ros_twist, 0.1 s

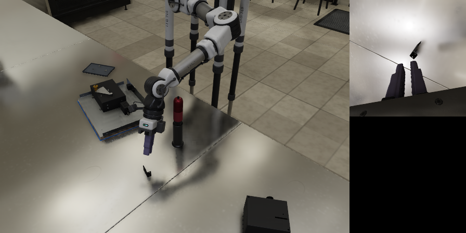R 853 262 102, 43 11 -89, -86 -25 -45, 12. Base. Camera 1393 739 856, -64 -43 -64, -56 83 0

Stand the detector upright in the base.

twist: {linear: {x: 0.008, y: -0.051, z: -0.081}, angular: {x: 1.06, y: 0.36, z: -0.73}}
gripper: {position: 0.012}
cmd_vel: {linear: {x: 0.000, y: 0.000}, angular: {z: 0.00}}
